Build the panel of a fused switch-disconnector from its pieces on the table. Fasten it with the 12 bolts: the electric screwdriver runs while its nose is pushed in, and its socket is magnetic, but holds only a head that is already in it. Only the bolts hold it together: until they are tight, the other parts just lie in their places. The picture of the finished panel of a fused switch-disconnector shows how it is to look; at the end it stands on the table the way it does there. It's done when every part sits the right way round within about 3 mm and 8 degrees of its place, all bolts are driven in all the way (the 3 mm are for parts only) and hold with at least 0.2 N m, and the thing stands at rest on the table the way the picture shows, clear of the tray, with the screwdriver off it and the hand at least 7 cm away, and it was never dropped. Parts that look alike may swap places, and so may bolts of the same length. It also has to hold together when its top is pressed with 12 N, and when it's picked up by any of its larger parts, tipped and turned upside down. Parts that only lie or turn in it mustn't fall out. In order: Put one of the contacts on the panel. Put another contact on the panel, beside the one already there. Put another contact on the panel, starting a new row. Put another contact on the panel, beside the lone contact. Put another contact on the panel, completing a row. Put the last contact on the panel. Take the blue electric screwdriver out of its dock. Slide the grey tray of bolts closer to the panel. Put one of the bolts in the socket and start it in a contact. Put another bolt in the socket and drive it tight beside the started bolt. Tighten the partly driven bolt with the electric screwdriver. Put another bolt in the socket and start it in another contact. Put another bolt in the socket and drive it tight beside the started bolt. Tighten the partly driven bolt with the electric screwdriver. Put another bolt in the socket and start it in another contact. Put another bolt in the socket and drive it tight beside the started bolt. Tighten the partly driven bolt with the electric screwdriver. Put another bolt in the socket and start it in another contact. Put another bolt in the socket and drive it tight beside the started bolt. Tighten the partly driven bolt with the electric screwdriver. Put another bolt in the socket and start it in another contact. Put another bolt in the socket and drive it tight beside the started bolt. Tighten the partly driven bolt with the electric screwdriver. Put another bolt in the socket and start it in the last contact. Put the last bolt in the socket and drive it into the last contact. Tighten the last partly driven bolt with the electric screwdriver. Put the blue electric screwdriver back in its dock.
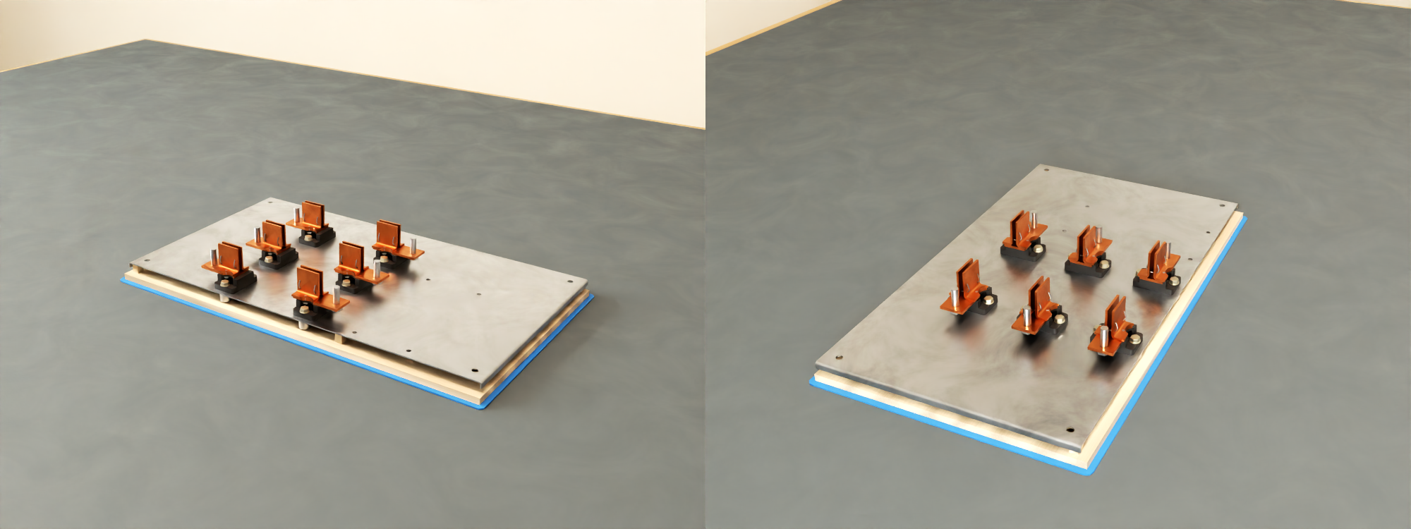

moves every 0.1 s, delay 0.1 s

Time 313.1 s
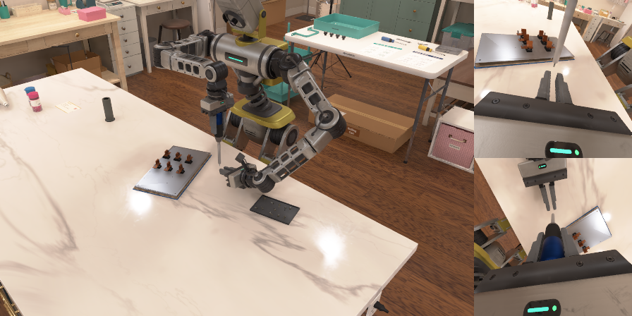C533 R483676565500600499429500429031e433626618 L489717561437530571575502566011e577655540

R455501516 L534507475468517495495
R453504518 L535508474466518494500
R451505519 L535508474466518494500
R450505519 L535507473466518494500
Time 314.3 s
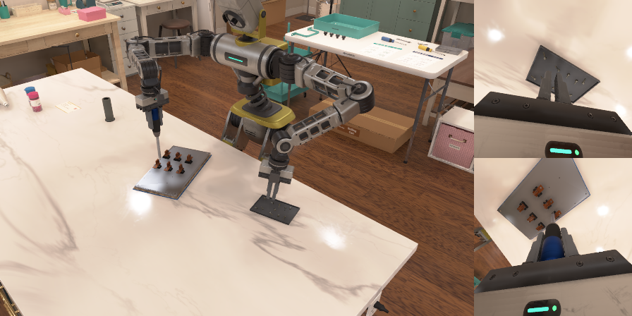C533 R425683583501600500429500429031e401632651 L532724528487598487595509471008e602638553

L509510491492504499500
L503507497497501499500
hold
R500499500
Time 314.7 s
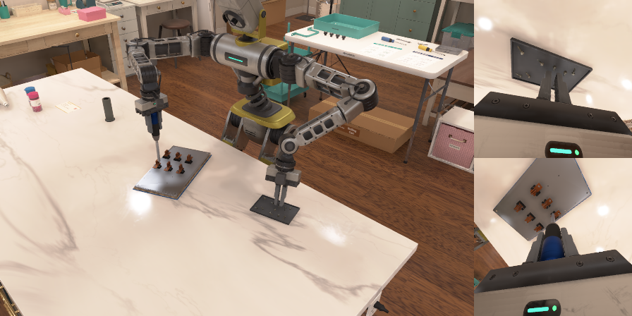C533 R424686583500600500429500429031e401633651 L537727524488595472592500462008e604638555

L500501500
hold
hold
hold
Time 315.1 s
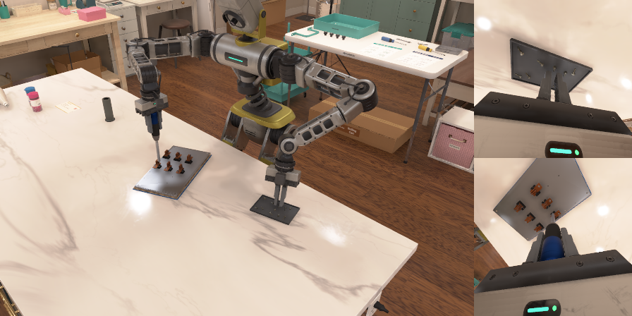C533 R424686583500600500429500429031e401633651 L537727524489595472592500462008e603638554

hold
hold
hold
hold
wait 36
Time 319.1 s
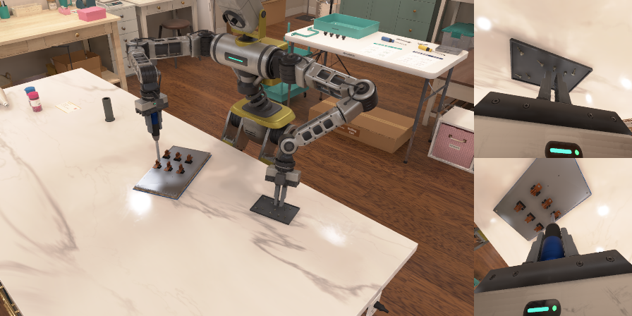C533 R424686583500600500429500429031e401633651 L537727524489595472592500462008e603638554

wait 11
R500500499
R500502498
R500504498
R500504500
R500504500
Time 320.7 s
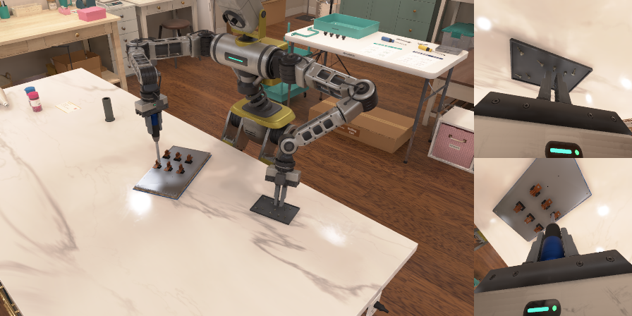C533 R424687582500600500429500429031e401634651 L537727524489595472592500462008e603638554

R500504500
R500503500
hold
R499501501
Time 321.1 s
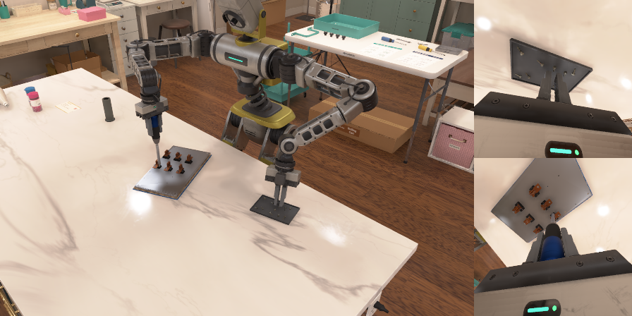C533 R424689582500600500429500429031e401635651 L537727524489595472592500462008e603638554

R500502500
R500502500
hold
R500500500
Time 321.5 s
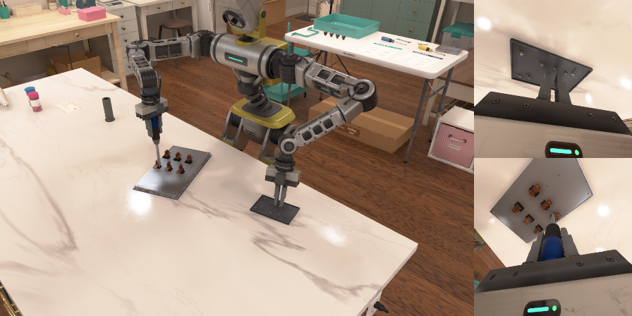C533 R424690582500600500429500429031e401635651 L537727524489595472592500462008e603638554

R500500500
hold
hold
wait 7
R500499500 L500503500
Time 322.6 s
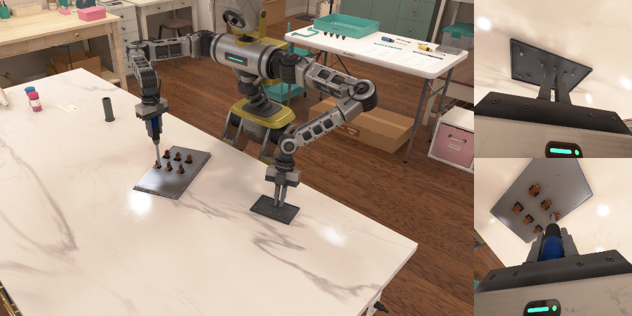C533 R424690582500600500429500429031e401635651 L537727524489595472592500462008e603638554

R500498500 L500505499
R500497501 L500506500500501500500
R501497502 L500504500
R501498502 L500503500
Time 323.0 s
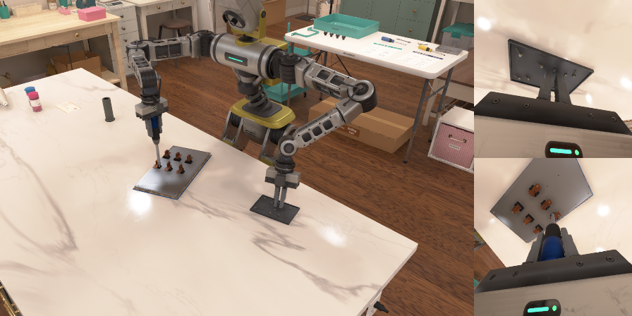C533 R424690582500600500429500429031e401635651 L537729524488595472592500461008e603639554

R501499501 L499502499
R500500500 L500502500
R500501500 L500502500
R501501500
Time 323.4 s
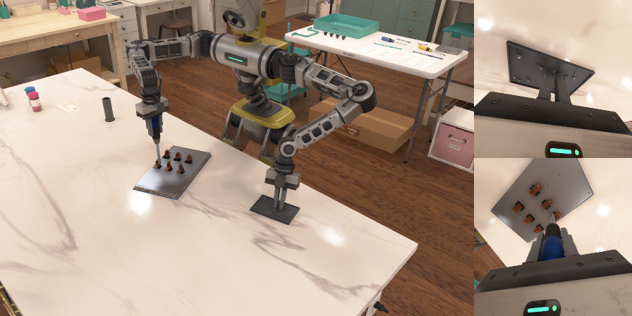C533 R425689583500600499429500429031e401635652 L537730523488595472592500461008e602639553

R501501501 L500502500500500500503
L500502500500500500503
R499500502 L500502500500500500489
R499499500
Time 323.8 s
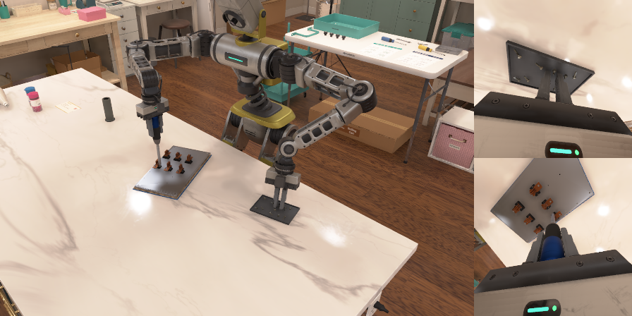C533 R425690583500600499429500429031e401635652 L537730523488595471592500461011e602639553

R499500498
R501500497
R502500498
R502499500
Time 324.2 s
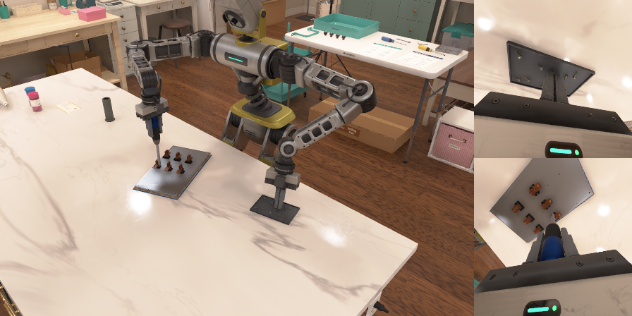C533 R424690583500600500429500429031e401635651 L537730523488595471592500461001e602639553

R502499502
R500499502
R499500500
hold
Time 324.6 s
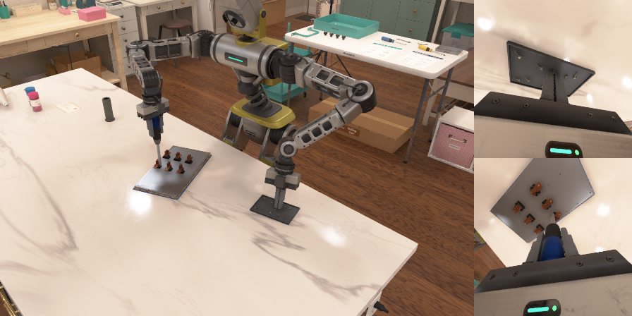C533 R425690583500600499429500429031e401635652 L537730523488595471592500461001e602639553

R500500499
R500500499
R499500499
hold
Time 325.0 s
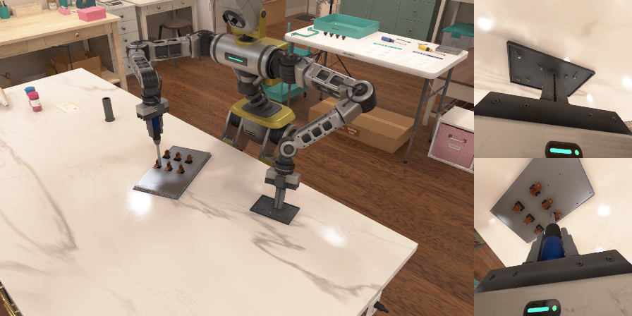C533 R425691583500600500429500429031e401636652 L537730523488595471592500461001e602639553

hold
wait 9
L501500500
R500500500 L501494500
L497488502503499501500
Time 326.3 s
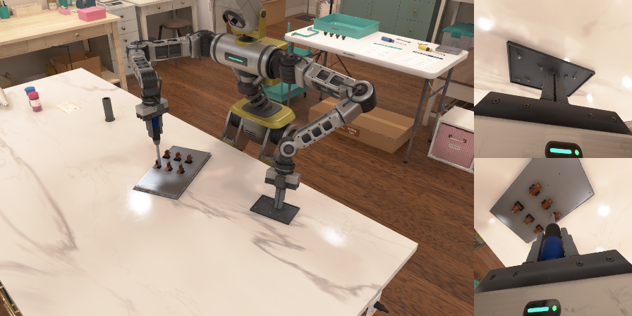C533 R424691583500600500429500429031e401636652 L537730523488595471592500461001e602639553

R501501501 L489486510512494502500
L480489519521488503500
R501501501 L471493528528484504500
R499500502 L465496532532482505500e476501481
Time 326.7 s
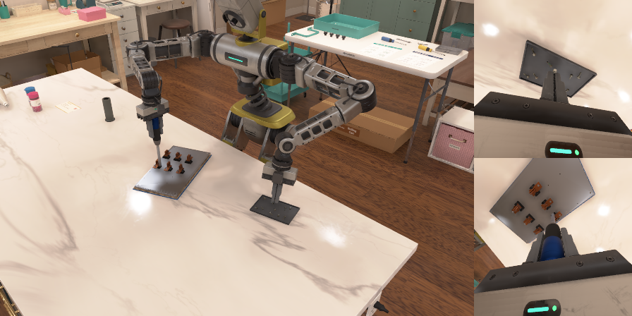C533 R425691583500600500429500429031e401636652 L532725528487598486595508470001e601638553

R498500500 L464497531533481505500
R498500498 L464498530534481505500
R500499497 L464497530534481506500e476507486
R502500498 L462494529534481506500
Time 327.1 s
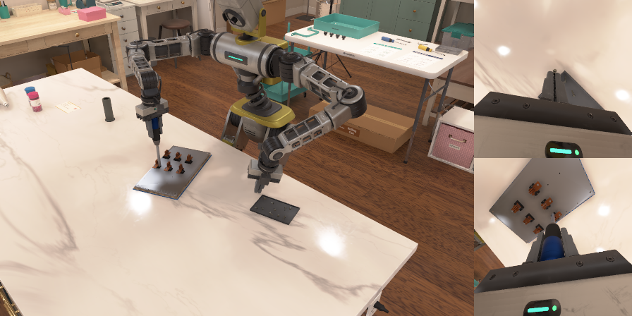C533 R424691583500600500429500429031e401635652 L517724541478593529597522505001e591640545

R503499500 L461493527534481506500
R503499502 L462493528534480506500
R500499502 L463491527533480506500
R498500501 L465490526532481505500
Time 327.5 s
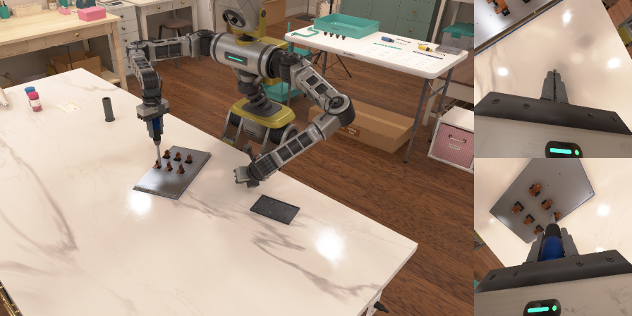C533 R425691583500600500429499429031e401635652 L500721552457567560589518543001e582646540

R498500499 L468492523528484505500e487519499
R500500499 L474494519521488504500
L482497514512493502500
L490499510
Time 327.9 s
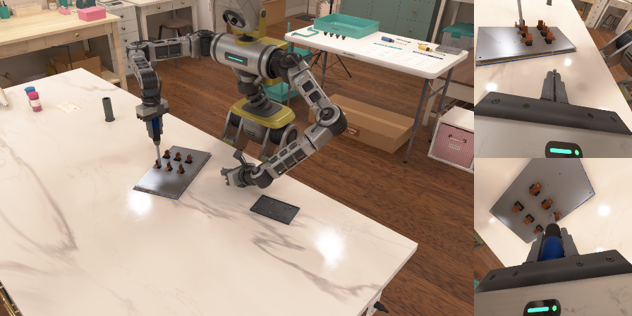C533 R425691583500600500429500430031e401636652 L487718562438537569575502566001e576654540

L496500505
hold
hold
hold
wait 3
